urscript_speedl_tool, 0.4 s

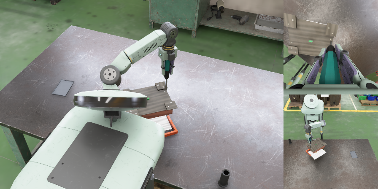R 119 1105 1346, -1 100 -2, 89 1 45, 27. Base. Camera 1448, -1 69 73, 100 1 0

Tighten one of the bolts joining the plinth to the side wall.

speedl(in_tool([0.000, 0.002, 0.014, -0.03, 0.00, -1.43]), a=5)
rq_move(255)
set_base([0.000, 0.000, 0.000])
